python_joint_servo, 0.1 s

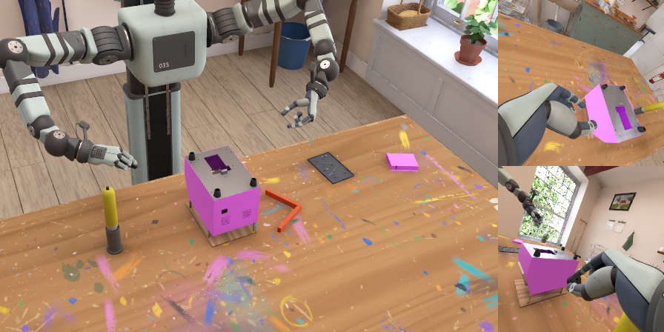R joints 143 70 2 103 -25 -37 -61, 474 -270 223, 6 70 -71, 75 44 50, 7, tips 13 25 105, 13 52 106, 6 36 56, -8 35 50. L joints 140 52 22 98 -1 -35 18, 535 196 291, -18 -91 -37, -88 -2 48, 17, tips 12 -18 104, 13 -61 106, 6 -36 62, -9 -34 56. Torso joints 710. Base. Camera 1664 -603 1218, -67 40 -63, 47 88 7
right.servo_j([2.493, 1.226, 0.039, 1.798, -0.436, -0.641, -1.064])
right.gripper.move(0.007)
right.move_thumb(0.013, 0.025, 0.105)
right.move_index(0.013, 0.052, 0.106)
right.move_middle(0.006, 0.036, 0.056)
right.move_ring(-0.008, 0.035, 0.050)
left.servo_j([2.437, 0.909, 0.380, 1.717, -0.021, -0.611, 0.319])
left.gripper.move(0.017)
left.move_thumb(0.012, -0.018, 0.104)
left.move_index(0.013, -0.061, 0.106)
left.move_middle(0.006, -0.036, 0.062)
left.move_ring(-0.009, -0.034, 0.056)
torso.move(0.710)
base.move(0.000, 0.000, 0.000)

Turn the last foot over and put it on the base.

right.servo_j([2.236, 1.200, 0.270, 1.826, -0.567, -0.565, -0.980])
right.gripper.move(0.000)
right.move_thumb(0.013, 0.032, 0.103)
right.move_index(0.014, 0.044, 0.105)
right.move_middle(0.005, 0.036, 0.056)
right.move_ring(-0.008, 0.034, 0.050)
left.servo_j([2.405, 0.902, 0.429, 1.763, -0.023, -0.551, 0.423])
left.move_thumb(0.013, -0.018, 0.104)
left.move_index(0.013, -0.060, 0.105)
